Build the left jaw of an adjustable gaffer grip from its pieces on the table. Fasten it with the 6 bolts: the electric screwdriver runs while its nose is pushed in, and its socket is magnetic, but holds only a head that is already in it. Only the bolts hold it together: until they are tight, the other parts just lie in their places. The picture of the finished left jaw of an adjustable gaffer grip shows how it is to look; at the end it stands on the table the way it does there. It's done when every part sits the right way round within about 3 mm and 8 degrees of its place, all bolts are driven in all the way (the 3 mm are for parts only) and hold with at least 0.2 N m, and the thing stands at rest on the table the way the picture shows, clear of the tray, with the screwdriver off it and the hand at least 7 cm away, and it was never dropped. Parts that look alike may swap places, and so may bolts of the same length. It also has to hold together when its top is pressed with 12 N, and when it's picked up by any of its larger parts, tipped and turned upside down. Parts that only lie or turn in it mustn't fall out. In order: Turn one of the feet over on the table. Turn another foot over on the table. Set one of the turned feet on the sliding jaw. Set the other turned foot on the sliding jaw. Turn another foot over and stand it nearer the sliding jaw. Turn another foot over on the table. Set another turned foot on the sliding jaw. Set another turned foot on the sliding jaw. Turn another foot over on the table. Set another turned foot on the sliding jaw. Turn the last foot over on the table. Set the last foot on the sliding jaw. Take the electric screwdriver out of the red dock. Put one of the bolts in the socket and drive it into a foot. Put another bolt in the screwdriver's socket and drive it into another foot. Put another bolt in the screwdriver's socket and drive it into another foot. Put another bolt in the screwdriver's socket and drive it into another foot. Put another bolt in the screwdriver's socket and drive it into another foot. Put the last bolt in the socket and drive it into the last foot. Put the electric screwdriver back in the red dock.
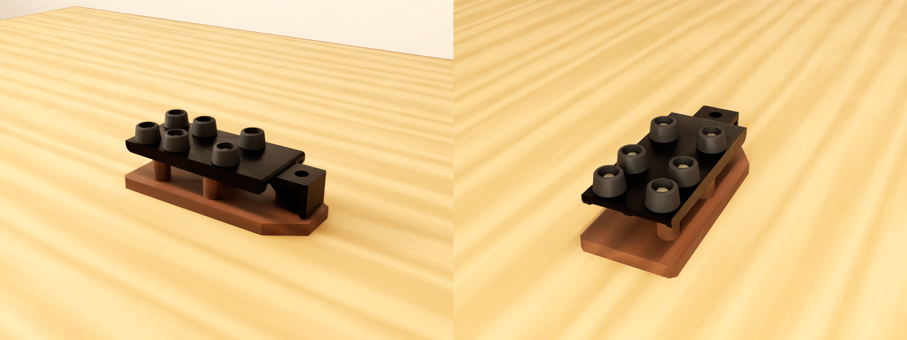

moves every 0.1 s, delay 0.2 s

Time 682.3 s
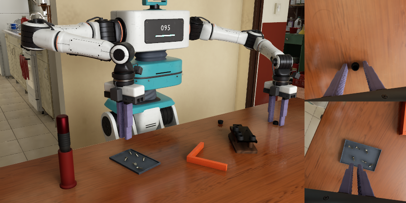C517 R478600476501600500579499438012e407521498 L635621561500600500552500415044e626538634

L500500500500500500494
hold
L500500500500499500494
hold
L500500500500500500494
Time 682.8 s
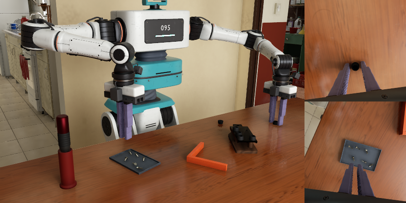C517 R478600476501600500579499438012e407521498 L635621561500600500552500415026e626538634

hold
L500500500500500500494
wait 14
L500496500
L500487500
L497478495500498500500
L489472486500494501500
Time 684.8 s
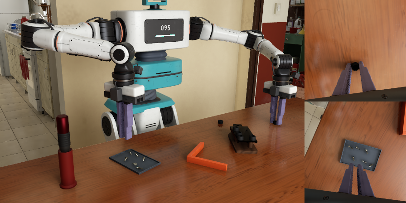C517 R478600476501600500579499438012e407521498 L635619561500600500553500415022e626537635

L480474475500489501500
L473483465500485500500
L468491460500482500500
L467493459500480500500e495500458
L467493459500480500500
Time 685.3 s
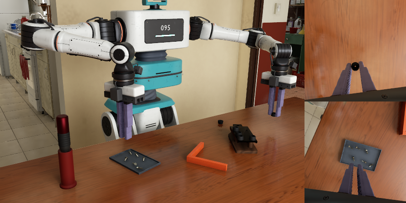C517 R478600476501600500579499438012e407521498 L625607549499600500568501426022e626536622

L467493458499481500500
L468493458499481500500
L468493459500481500500
L467493459500481500500
L467493458499480499500
